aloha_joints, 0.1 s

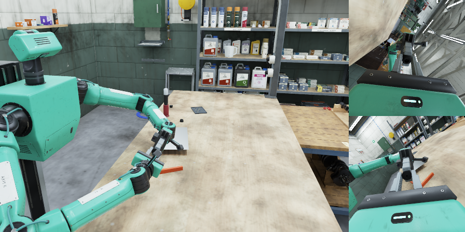R joints 50 40 -59 102 -38 39 -53, 563 -10 191, 0 100 0, 91 0 -42, 27. L joints 64 44 -79 102 -14 34 18, 565 8 190, 0 -100 0, 42 0 91, 25. Torso joints 550. Base. Camera 850 -977 720, -19 92 -35, 98 21 0
[1.121, 0.769, -1.383, 1.779, -0.249, 0.585, 0.317, 0.23, 0.869, 0.704, -1.036, 1.784, -0.662, 0.680, -0.931, 0.24, 0.550, 0.000, 0.000, 0.000]

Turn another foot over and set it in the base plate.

[1.120, 0.769, -1.382, 1.779, -0.248, 0.585, 0.316, 0.00, 0.869, 0.704, -1.036, 1.784, -0.662, 0.681, -0.931, 0.41, 0.550, 0.000, 0.000, 0.000]
